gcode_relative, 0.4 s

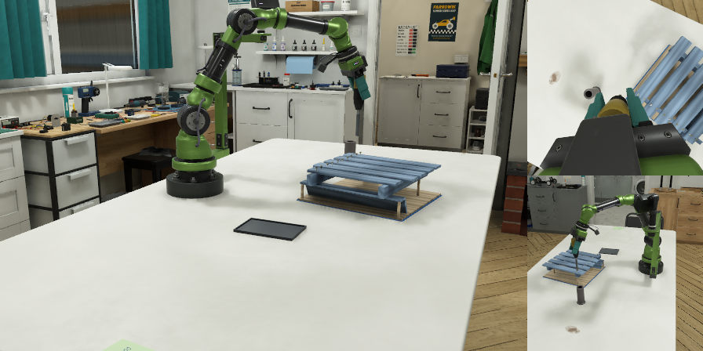R 397 377 272, 33 23 -91, 59 -81 1, 41. Camera 847 -1303 430, -42 88 -24, 90 43 0

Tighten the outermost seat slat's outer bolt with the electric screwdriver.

G91 G1 X28.1 Y-53.1 Z-20.0 A0.7 B-0.4 C-9.6 S20.0
